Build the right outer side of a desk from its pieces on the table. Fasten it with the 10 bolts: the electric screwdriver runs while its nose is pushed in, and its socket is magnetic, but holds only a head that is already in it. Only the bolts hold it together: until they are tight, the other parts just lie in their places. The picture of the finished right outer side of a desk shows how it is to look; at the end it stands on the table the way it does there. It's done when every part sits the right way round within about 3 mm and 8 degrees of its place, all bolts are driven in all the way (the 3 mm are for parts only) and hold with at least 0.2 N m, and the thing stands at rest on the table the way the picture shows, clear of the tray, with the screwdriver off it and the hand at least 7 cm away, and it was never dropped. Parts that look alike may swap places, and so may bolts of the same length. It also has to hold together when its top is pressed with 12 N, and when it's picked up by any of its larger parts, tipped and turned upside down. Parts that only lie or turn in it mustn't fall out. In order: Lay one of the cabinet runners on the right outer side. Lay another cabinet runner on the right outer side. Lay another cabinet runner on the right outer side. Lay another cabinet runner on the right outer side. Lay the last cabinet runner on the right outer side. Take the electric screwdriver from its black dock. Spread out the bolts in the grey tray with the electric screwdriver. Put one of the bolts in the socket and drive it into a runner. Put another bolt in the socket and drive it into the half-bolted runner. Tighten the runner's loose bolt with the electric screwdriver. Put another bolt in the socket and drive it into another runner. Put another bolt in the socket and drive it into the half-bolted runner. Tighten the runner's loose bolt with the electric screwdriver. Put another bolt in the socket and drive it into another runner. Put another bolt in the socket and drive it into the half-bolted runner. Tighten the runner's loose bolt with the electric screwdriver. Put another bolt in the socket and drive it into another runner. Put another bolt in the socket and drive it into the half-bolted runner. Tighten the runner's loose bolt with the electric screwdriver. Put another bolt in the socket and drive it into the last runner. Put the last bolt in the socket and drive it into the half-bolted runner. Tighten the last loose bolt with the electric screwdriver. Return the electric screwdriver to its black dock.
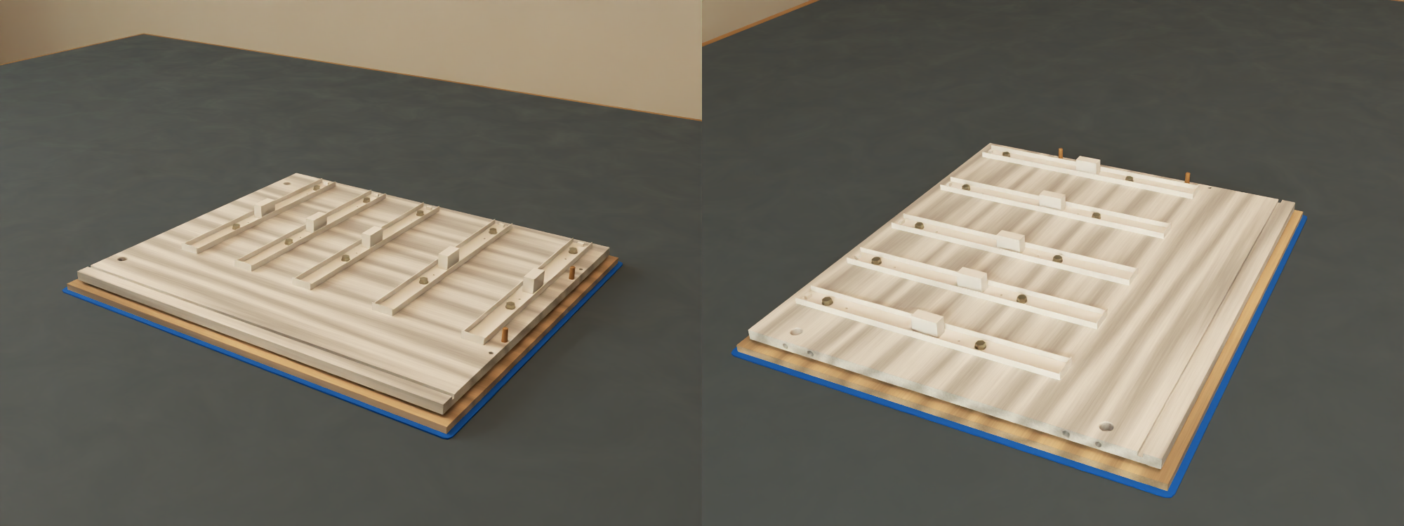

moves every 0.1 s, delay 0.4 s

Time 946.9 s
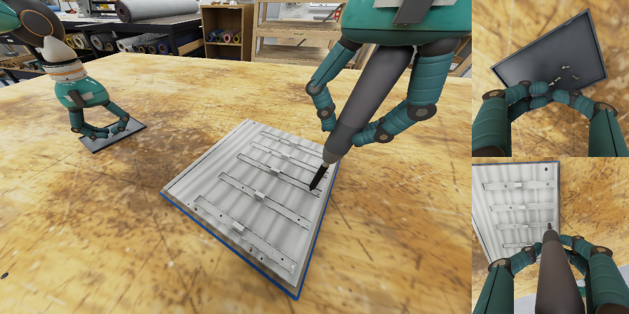C545 R534529293502600496583496444021t500482643i512521646m488518646e598455263 L414566337500600500592500539006t500512630i512489631m488489631e378472281 E515545

R500500501
R500500501
hold
hold
hold
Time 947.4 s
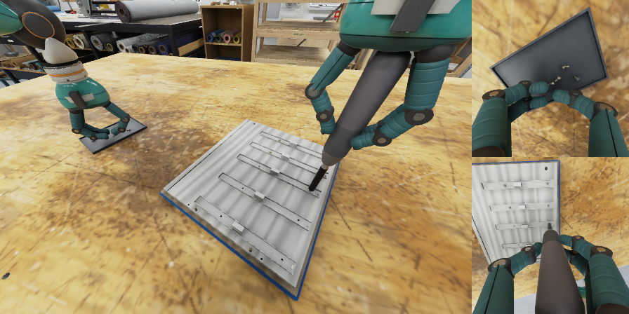C545 R534530293502600496583496444021t500482643i512521646m488518646e598455263 L414566337500600500592500539006t500512630i512489631m488489631e378473281 E515545

hold
hold
hold
hold
hold
hold
hold
hold
hold
hold
hold
hold
hold
Rm500484494
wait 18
R500499499
hold
hold
R500500500
R500501499
R500501499
R500501499
hold
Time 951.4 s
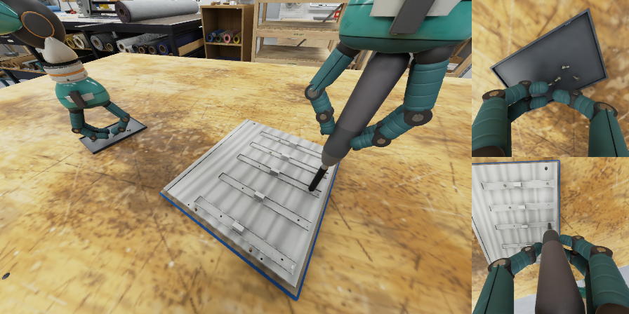C545 R534530293502600496583496444021t500482643i512521646m488518646e598455263 L414566337500600500592500539006t500512630i512489631m488489631e378473281 E515545

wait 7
L500500501
hold
hold
hold
hold
hold
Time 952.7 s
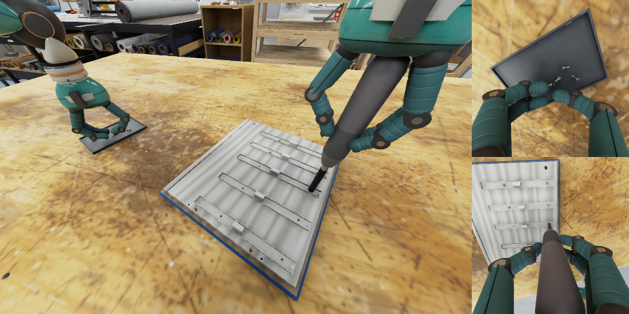C545 R534531293502600496583496444021t500482643i512521646m488518646e598455263 L414566337500600500592500539006t500512630i512489631m488489631e378473281 E515545

hold
hold
hold
hold
hold
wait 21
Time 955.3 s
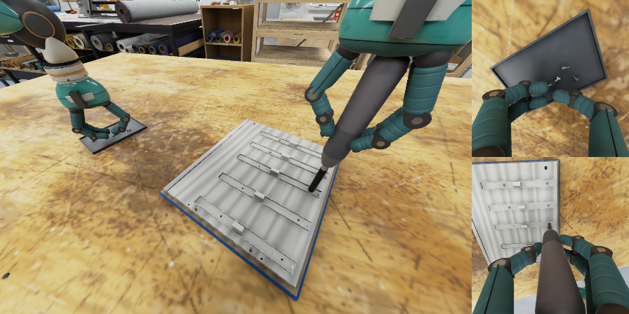C545 R534531293502600496583496444021t500482643i512521646m488518646e598455263 L414566337500600500592500539006t500512630i512489631m488489631e378473281 E515545

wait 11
R500502500
R500503500
R500504500
R500505500
R500505500
R500505500
hold
hold
hold
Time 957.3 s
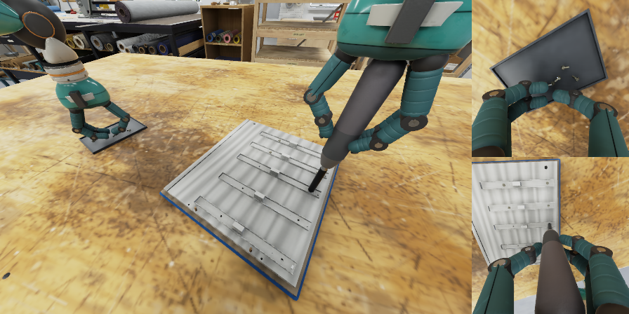C545 R534532293502600496583496444021t500482643i512521646m488519646e598456263 L414566337500600500592500539006t500512630i512489631m488489631e378473281 E515545

R500502500
hold
hold
R500503499
hold
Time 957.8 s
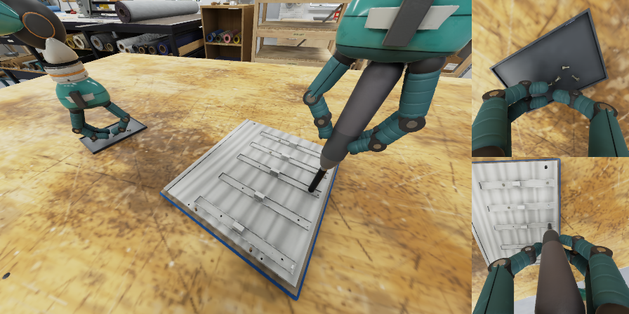C545 R534532293502600496583496444021t500482643i512521646m488519646e598456263 L414566337500600500592500539006t500512630i512489631m488489631e378473281 E515545

R500501499
R500500499
R500499500
R501499500
R501499501
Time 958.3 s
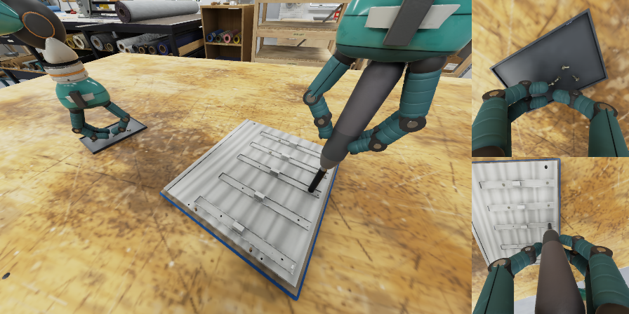C545 R534532293502600496583496444021t500482643i512521646m488518646e598456263 L414566337500600500592500539006t500512630i512489631m488489631e378473281 E515545

hold
hold
hold
hold
hold
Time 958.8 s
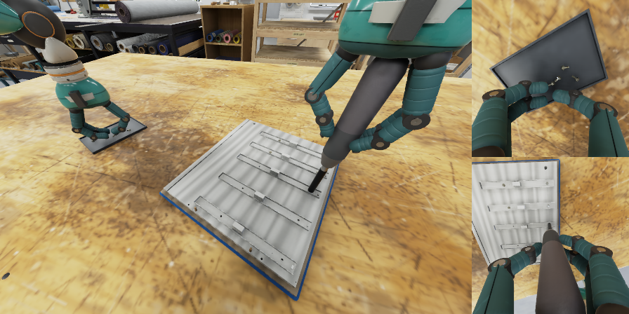C545 R535531293502600496583496444021t500482643i512521646m488518646e598456263 L414566337500600500592500539006t500512630i512489631m488489631e378473281 E515545

hold
hold
hold
hold
hold
hold
hold
hold
hold
hold
hold
hold
hold
hold
hold
hold
hold
hold
hold
hold
hold
hold
Rt500522490
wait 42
R500498500 L500501500
R499495499 L500503500500501500500
R499487500i500477490 L499505500
R500474501 L499506500500501500500
R500466501500502500500 L499506500
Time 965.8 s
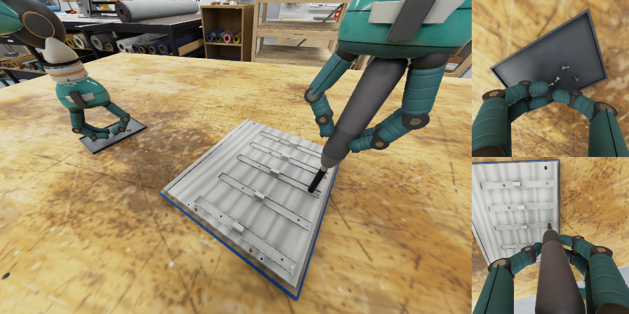C545 R534531293502600496583496444021t500481643i512521646m488518646e598456263 L414566337500600500592500539006t500512630i512489631m488489631e378473281 E515545

R494461503500506500500 L500505500
R485460507500514500500 L500503500
R474463512500526500500
R464469516500536500500e467479515
R458475520500542500500 Lt500501500
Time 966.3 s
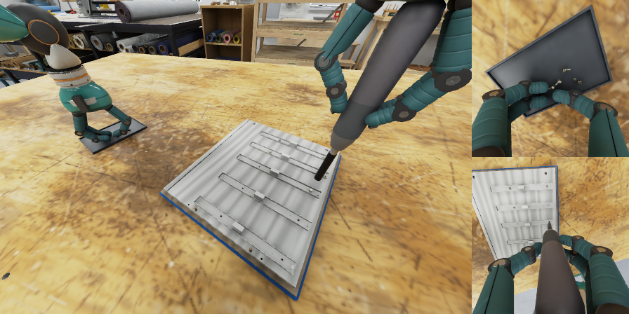C545 R534520293502600496582496443021t500481644i512521646m488518646e599451262 L413569337500600500593500537006t500512630i512489631m488489631e379474282 E515545

R458479521500543500500
R461481519500541500500
R468484516500534500500
R478490510500522500500
R489495505500511500500 Li500499501m500499501
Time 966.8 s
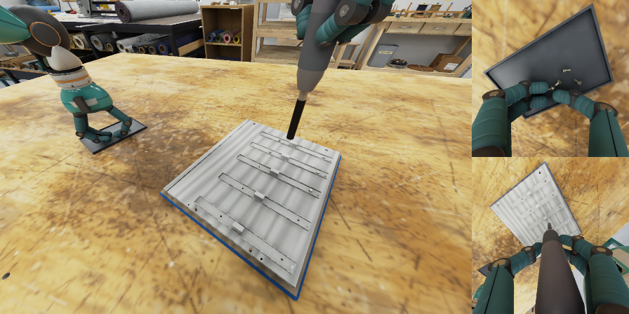C545 R517503301500600495537496407021t500481644i512521646m488518646e585440267 L414569337500600500593500537006t500512629i512489630m488489630e379475282 E515545

R497497502
hold
R500499500 Lt500500501
hold
hold
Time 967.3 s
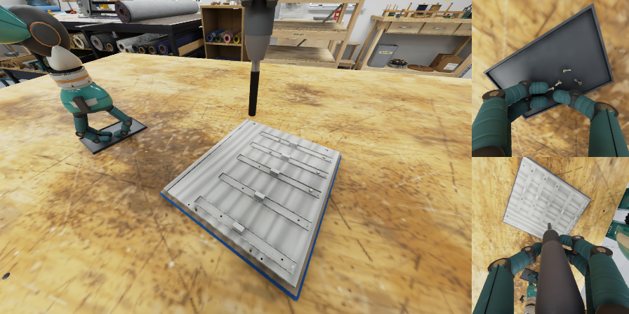C545 R505498307498600495493495400021t500481644i512521646m488518646e570436272 L414569337500600500593500537006t500512629i512489630m488489630e379475282 E515545

hold
hold
Lm500499501
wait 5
Lt500501500
hold
hold
hold
hold
Li500499501
L500500499
Lt500495500i500505500m500505500
hold
L500500500t500495500i500505500m500505500
Lt500496500i500504500m500504500
Lt500499499i500502499m500502499
Lt500497498i500503498m500503498
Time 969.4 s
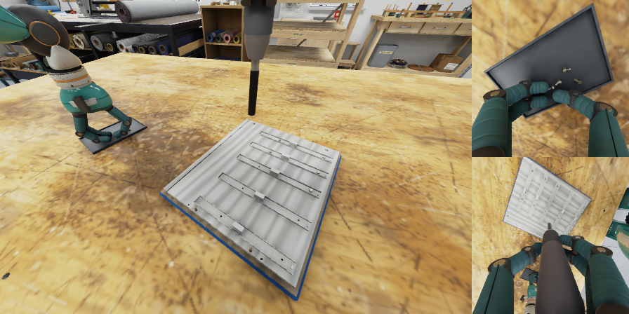C545 R505498307498600495494495400021t500481644i512521646m488518646e570436272 L413569337500600500593500537003t500510630i512491631m488491631e379475282 E515545

Lt500497498i500503498m500503498
hold
hold
Lt500499499
hold
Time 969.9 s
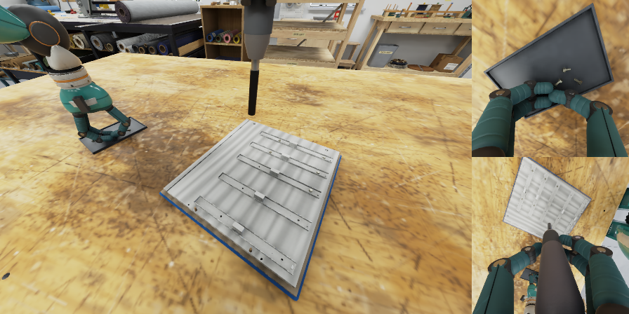C545 R505498307498600495494495400021t500481644i512521646m488518646e570436272 L414569337500600500593500537000t500506629i512496630m488496630e379475282 E515545

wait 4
L500499499
L500497499
L499496500
L499495500
L500495500
L500494500
L500494501
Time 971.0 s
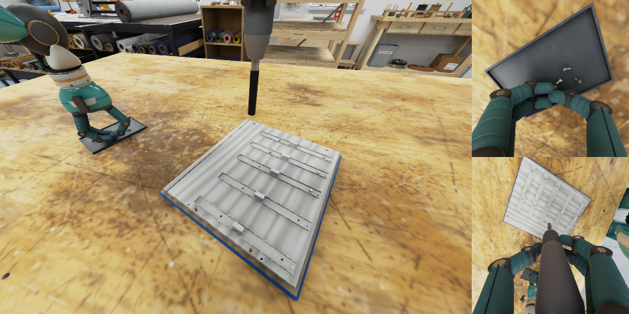C545 R505498307498600495494495400021t500481644i512521646m488518646e570436272 L414569337500600500593500537000t500506628i512496630m488496630e379474281 E515545

L501495501
hold
hold
hold
hold
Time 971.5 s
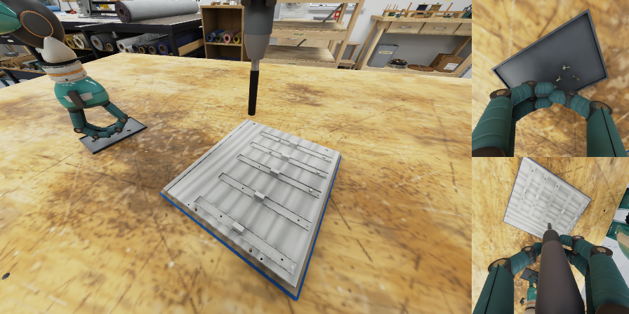C545 R505498307498600495494495400021t500481644i512521646m488518646e570436272 L413566337500600500593500537000t500506628i512496630m488496630e378473281 E515545

hold
hold
hold
hold
hold
hold
hold
hold
hold
hold
hold
hold
hold
hold
hold
hold
hold
hold
hold
Rt500523489
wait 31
L500499500
L500496500
L501493500
L503489498500501499500
L507488496499504496500
L514489494498507493500
L522493492497510489500
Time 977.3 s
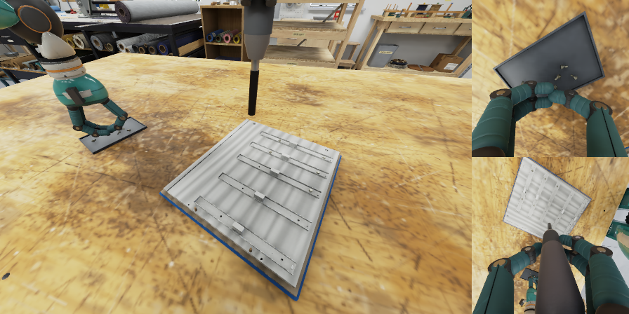C545 R505498307498600495494495400021t500481643i512521646m488518646e570436272 L414564337500600500593500537000t500506628i512496630m488496630e378472281 E515545

L527495491497511487500
L527496490498512486500
L527495490498513485500
L526496490499513485500
L527496490500512485500
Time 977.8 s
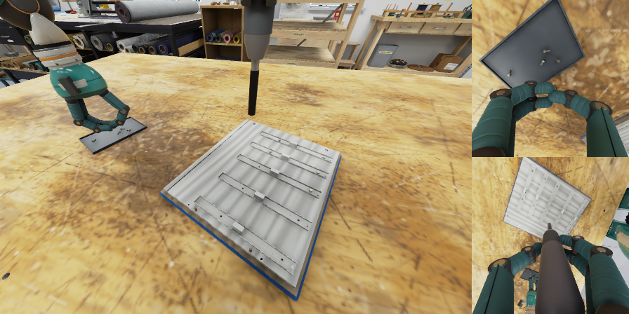C545 R505498307498600495494495400021t500481643i512521646m488518646e570436272 L421559334512599496596489526000t500506628i512496630m488496630e377470280 E515545

L527496489500512485500
L529496490500512485500
L529496491501511484500
L529496490502511484500
L528495489503511484500
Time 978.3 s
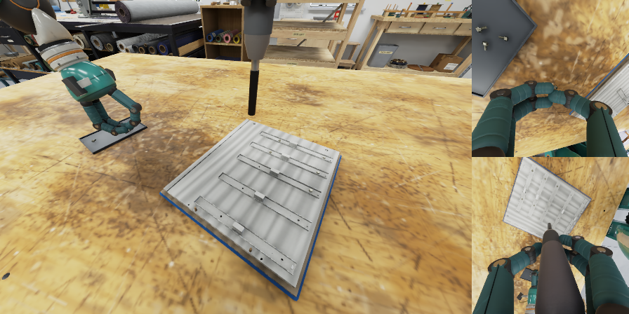C545 R505498307498600495494495400021t500481643i512521646m488518646e570436272 L437557329536592489593464505000t500506628i512496630m488496630e376473279 E515545

L528496489503510484500
L528497490503510484500
L528497490504510484500e505516500
L528496490505509483500
L529495489505508483500
